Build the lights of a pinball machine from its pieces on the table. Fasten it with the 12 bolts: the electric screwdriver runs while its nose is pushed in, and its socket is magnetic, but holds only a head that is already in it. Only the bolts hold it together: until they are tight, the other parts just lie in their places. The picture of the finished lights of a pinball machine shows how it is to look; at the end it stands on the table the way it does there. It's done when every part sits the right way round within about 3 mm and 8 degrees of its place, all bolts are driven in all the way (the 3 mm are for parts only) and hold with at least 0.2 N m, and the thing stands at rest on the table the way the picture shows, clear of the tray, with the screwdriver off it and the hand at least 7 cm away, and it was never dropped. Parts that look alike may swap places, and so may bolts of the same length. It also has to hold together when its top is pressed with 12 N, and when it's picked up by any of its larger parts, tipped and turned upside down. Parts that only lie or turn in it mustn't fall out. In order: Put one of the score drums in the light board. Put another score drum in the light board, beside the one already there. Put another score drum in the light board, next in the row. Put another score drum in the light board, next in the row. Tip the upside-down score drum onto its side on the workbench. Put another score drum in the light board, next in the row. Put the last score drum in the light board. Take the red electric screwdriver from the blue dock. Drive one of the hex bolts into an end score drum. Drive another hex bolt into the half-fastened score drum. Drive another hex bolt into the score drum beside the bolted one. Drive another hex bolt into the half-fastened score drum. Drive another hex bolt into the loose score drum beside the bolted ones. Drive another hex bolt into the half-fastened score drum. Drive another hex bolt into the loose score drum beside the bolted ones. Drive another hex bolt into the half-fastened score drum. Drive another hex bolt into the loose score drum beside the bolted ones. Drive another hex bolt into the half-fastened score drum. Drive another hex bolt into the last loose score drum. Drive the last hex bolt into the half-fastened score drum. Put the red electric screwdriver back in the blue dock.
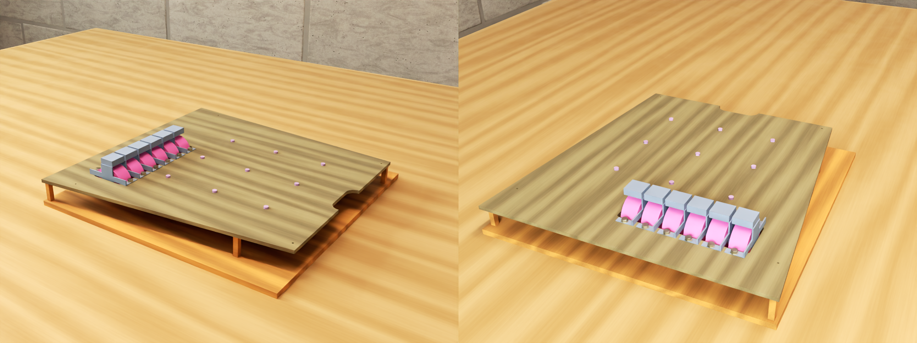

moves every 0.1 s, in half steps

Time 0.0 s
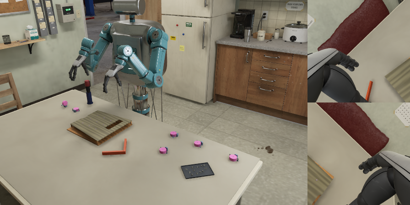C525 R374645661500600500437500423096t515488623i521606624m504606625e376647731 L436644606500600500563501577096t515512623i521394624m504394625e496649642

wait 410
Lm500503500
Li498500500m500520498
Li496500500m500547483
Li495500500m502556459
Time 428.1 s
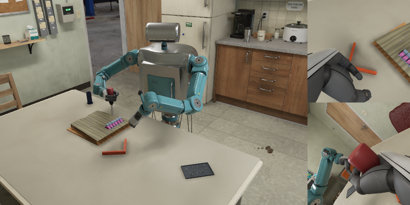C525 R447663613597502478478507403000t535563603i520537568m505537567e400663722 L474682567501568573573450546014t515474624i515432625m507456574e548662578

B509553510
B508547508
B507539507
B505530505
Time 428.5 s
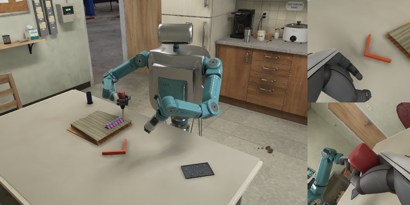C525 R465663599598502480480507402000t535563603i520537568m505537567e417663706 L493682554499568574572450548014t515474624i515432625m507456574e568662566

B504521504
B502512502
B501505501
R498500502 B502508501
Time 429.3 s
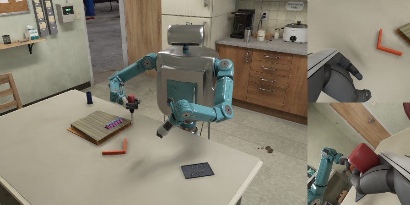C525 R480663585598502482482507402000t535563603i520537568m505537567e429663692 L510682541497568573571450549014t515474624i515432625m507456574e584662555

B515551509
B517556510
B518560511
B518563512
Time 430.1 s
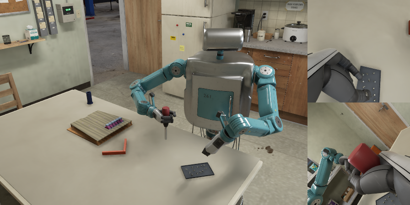C525 R529663544599502489489507401000t535563603i520537568m505537567e470663648 L561682502492568573568450554014t515474624i515432625m507456574e633662522

Ri502510489 B515554510
R500498502500500502500 B513548509
R498498502 B512540507
Rm500508492 B510532506
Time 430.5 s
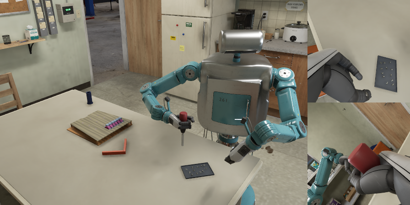C525 R548663530600502492492508401000t535563603i520537568m505537567e487663631 L581682489490568573566450556014t515474624i515432625m507456574e654662510

B507524504
B504514503
Rm501508492
Ri501510490
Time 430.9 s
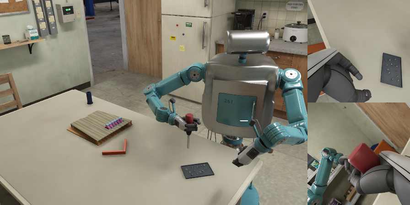C525 R553663526600502493492508401000t535563603i520537568m505537567e493663625 L586682486490568573566450556014t515474624i515432625m507456574e661662506

hold
hold
Rt500502499
R500500500
hold
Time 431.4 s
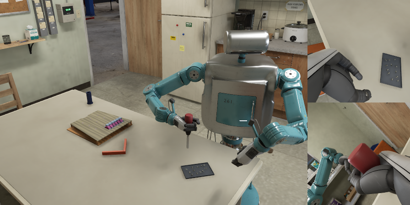C525 R552663527600502492492508401000t535563603i520537568m506537567e493663625 L586682486490568573566450556014t515474624i515432625m507456574e660662506

hold
hold
hold
hold
hold
hold
hold
hold
hold
Rm500507491
hold
hold
hold
Ri502510490
hold
hold
hold
hold
hold
hold
hold
hold
hold
hold
Rm501508492
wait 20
Ri501510490m500507491
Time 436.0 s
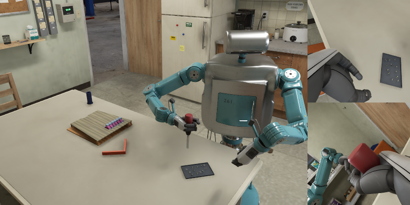C525 R553663527600502493492508401000t535563603i520537568m506537567e493663625 L586682486490568573566450556014t515474624i515432625m507456574e660662506

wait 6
Rm500508492
hold
hold
Rt499503498
hold
Rt499504498
Ri502510490m501508492
hold
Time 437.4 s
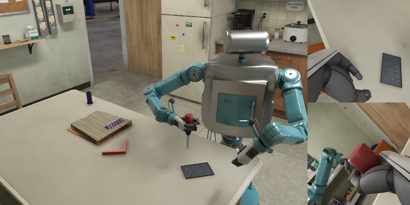C525 R553663527600502493492508401000t535564603i520537568m505537567e493663625 L586682486490568573566450556014t515474624i515432625m507456574e660662506

Rt500502499
hold
hold
hold
hold
hold
Rm501507491
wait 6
Rm500508492
hold
hold
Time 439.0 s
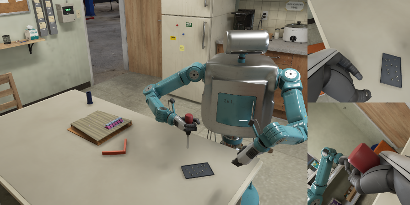C525 R553663527600502493492508401000t535563603i520537568m505537567e493663625 L586682486490568573566450556014t515474624i515432625m507456574e660662506

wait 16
Rm500507491
hold
hold
hold
hold
hold
hold
hold
hold
hold
hold
hold
Rm501508492
hold
hold
hold
hold
R500508500
R502526498
R503548495
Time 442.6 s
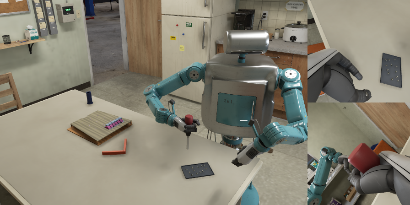C525 R553666526600502493492508401000t535563603i520537568m506537567e494665625 L586682486490568573566450556014t515474624i515432625m507456574e660662506

R503568491i501510490
R501574492
R499568492
R499558496502500502500
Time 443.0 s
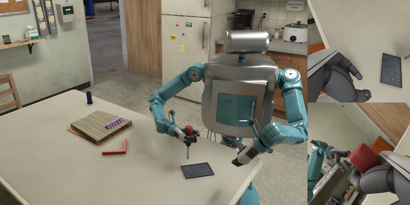C525 R553680525600502493492508401000t535563603i520537568m506537567e500674624 L586682486490568573566450556014t515474624i515432625m507456574e660662506

R500548498
R500532500
R500514500t499503498m500508492
hold
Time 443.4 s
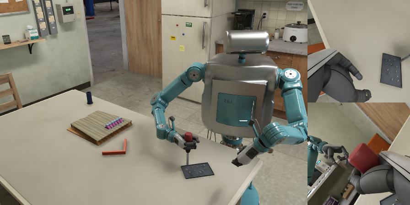C525 R553688524600502493492508401000t535563603i520537568m506537567e503677624 L586682486490568573566450556014t515474624i515432625m507456574e660662506

Rt499504497
Ri502510490
hold
hold
Rt500502499
hold
Rt500501499
Rm500507491
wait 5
Rm501508492
hold
hold
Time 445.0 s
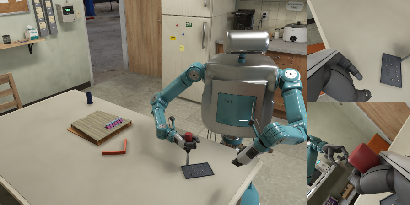C525 R553688524600502493492509401000t535563602i520537568m505537567e503677624 L586682486490568573566450556014t515474624i515432625m507456574e660662506

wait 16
Rm500508492
hold
hold
R502502502
R502506502
R502508502
R500510500
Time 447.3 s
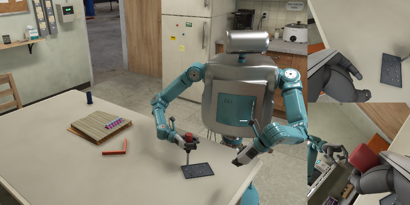C525 R553689525600502493492508401000t535563602i520537568m505537567e504678624 L586682486490568573566450556014t515474624i515432625m507456574e660662506

R500510500
R500508500
R500506502
R500504502
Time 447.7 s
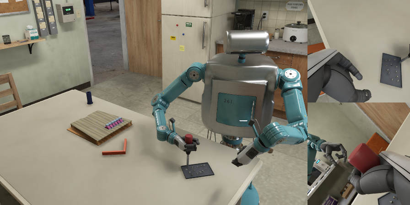C525 R553691525600502493492509401000t535563602i520537568m505537567e505679624 L586682486490568573566450556014t515474624i515432625m507456574e660662506

R500502500e498498498
R502502500
R500502500
R500502500
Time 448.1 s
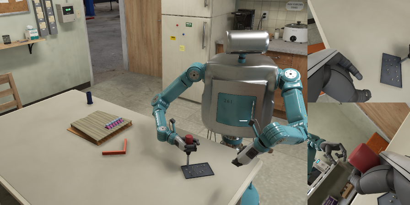C525 R553692525600502493492509401000t535563602i520537568m505537567e505679624 L586682486490568573566450556014t515474624i515432625m507456574e660662506

R500502500
R500502500
R500502500
R500504500
hold
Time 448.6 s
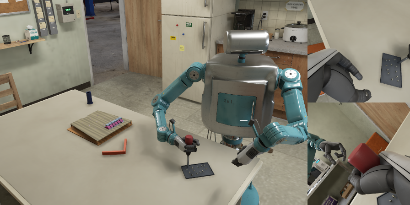C525 R553692525600502493492508401000t535563602i520537568m505537567e505679623 L586682486490568573566450556014t515474624i515432625m507456574e660662506

R500498500
hold
hold
hold
hold
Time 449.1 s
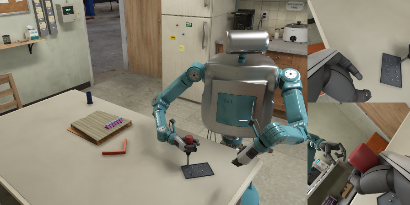C525 R553692525600502493492509401000t535563602i520537568m505537567e505679623 L586682486490568573566450556014t515474624i515432625m507456574e660662506

R500500500
hold
hold
Rm501508492
hold
hold
hold
hold
hold
hold
hold
hold
hold
hold
hold
Rm500508492
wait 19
R500498500
R500490500
R502478500
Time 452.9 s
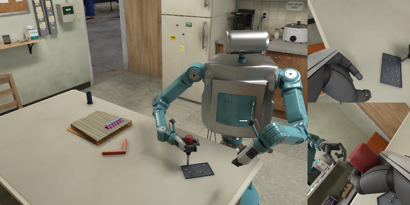C525 R553692525600502493492509401000t535563602i520537568m505537567e505679624 L586682486490568573566450556014t515474624i515432625m507456574e660662506

R504476487498500500500
R503484471
R503492459
R504496455
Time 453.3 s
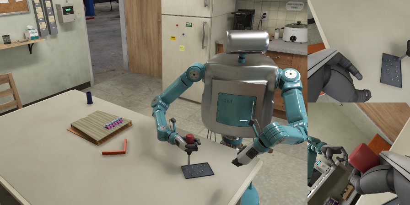C525 R554688519600502493493508401000t535563602i520537568m505537567e504679619 L586682486490568573566450556014t515474624i515432625m507456574e660662506

R504498463500502500500
R504500475
R502502488m500507491
R501504496i501510490
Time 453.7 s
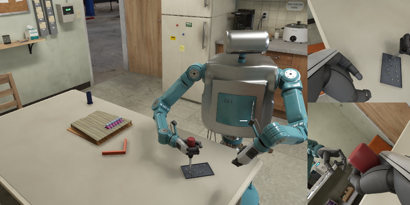C525 R555688513600501492492508401000t535563602i520537568m505537567e506681613 L586682486490568573566450556014t515474624i515432625m507456574e660662506

R500504500
hold
R500500500t499502499m500508492
hold
Rt499503499
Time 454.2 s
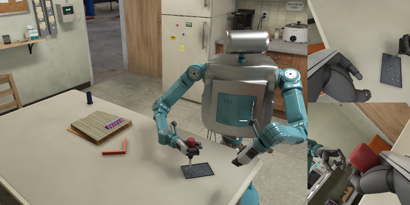C525 R555689513600501492492508401000t535564603i520537567m506537566e506681613 L586682486490568573566450556014t515474624i515432625m507456574e660662506

Rm501508492
Rt499503499
hold
Rt499504498
Rt499503498
Rt500502499i502510491
Rt500501499
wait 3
Rm500508493
hold
hold
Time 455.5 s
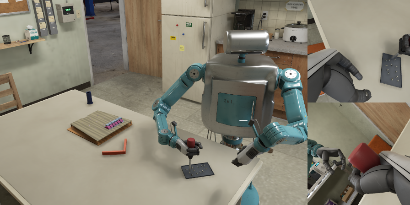C525 R555689513600501492492508401000t535564603i520538567m505537566e506681613 L586682486490568573566450556014t515474624i515432625m507456574e660662506

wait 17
Ri501510490
hold
hold
Rt499502499
Rm500508493
Rt499503498
hold
R500502500
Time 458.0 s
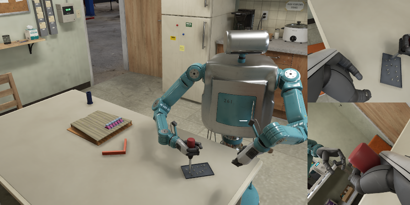C525 R555689513600501492492508401000t535564602i520538567m505538566e506681613 L586682486490568573566450556014t515474624i515432625m507456574e660662506

R500506500t499503498
R502510500
R502510500
R500506500t499503498
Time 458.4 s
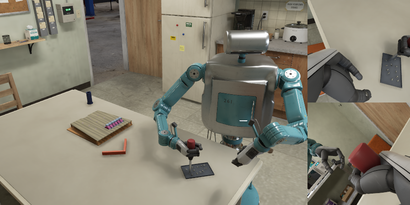C525 R555691513600501492492508401000t535564602i520538567m505538566e507682613 L586682486490568573566450556014t515474624i515432625m507456574e660662506

R500502498i502510490
Rt499504498
hold
hold
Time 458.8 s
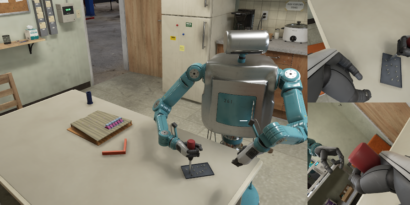C525 R555691513600502492492508401000t535565602i520538567m505538566e507682613 L586682486490568573566450556014t515474624i515432625m507456574e660662506

hold
hold
R500500500500498500500t499504497
hold
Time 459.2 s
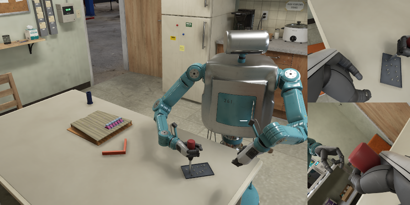C525 R555691513600502493493508401000t535565602i520538567m505538566e507682612 L586682486490568573566450556014t515474624i515432625m507456574e660662506

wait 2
Rm501508493
hold
Rt499504497
Rt499502499
Rt500501500
Rm500508493
R499500494500510500500t500501500
R497500482500522500500t499501499
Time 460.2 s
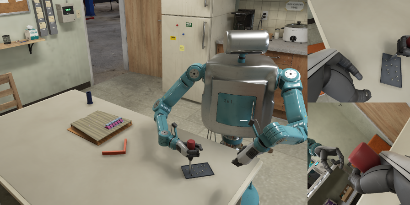C525 R555691512599502490490508401000t535564603i520538567m506538566e507682613 L586682486490568573566450556014t515474624i515432625m507456574e660662506

R494500477500530500500
R493500473500534500500t499502498
R491500473500536500500
R492500475500536500500t499503498
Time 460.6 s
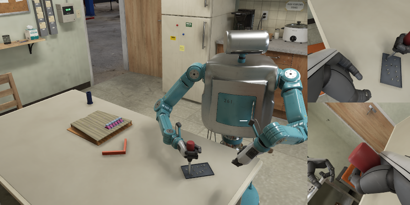C525 R553691506594502467467508406000t535564602i520538567m506538566e509684616 L586682486490568573566450556014t515474624i515432625m507456574e660662506

R490500479498528500500
R491500483498518502500
R491500485500510500500
R492500487t499502499
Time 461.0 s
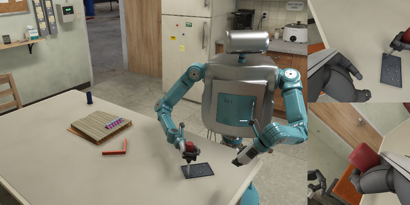C525 R551691502588502453453508412000t535564602i520538567m506538566e509684617 L586682486490568573566450556014t515474624i515432625m507456574e660662506

hold
R497500496t499501500
hold
hold
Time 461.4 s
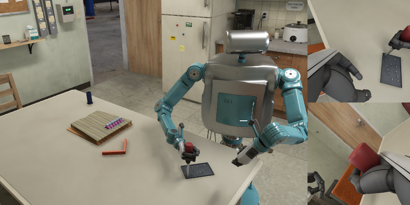C525 R550691500588501453453508412000t535564603i520538567m506538566e509684616 L586682486490568573566450556014t515474624i515432625m507456574e660662506

Rt500501499m499508493
hold
hold
hold
hold
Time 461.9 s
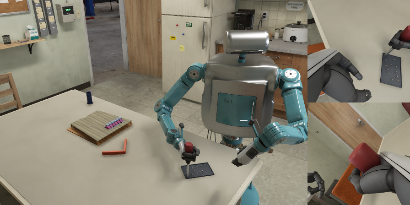C525 R550691500588502453453508412000t535564602i520538567m505538566e509684616 L586682486490568573566450556014t515474624i515432625m507456574e660662506

Rm501508493
hold
hold
hold
hold
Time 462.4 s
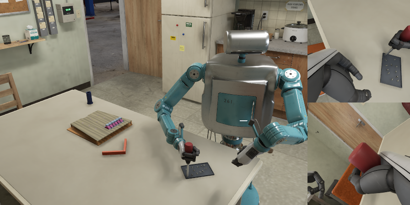C525 R550691500588502453453508412000t535564602i520538567m506538566e509684616 L586682486490568573566450556014t515474624i515432625m507456574e660662506

hold
hold
hold
hold
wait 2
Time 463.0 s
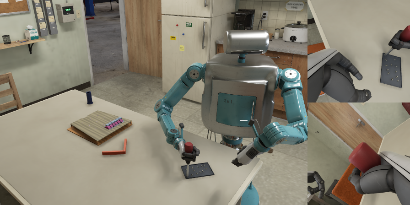C525 R550691500588502453453508412000t535564602i520538567m506538566e509684616 L586682486490568573566450556014t515474624i515432625m507456574e660662506

hold
hold
Rm500509494
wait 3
Ri502510491
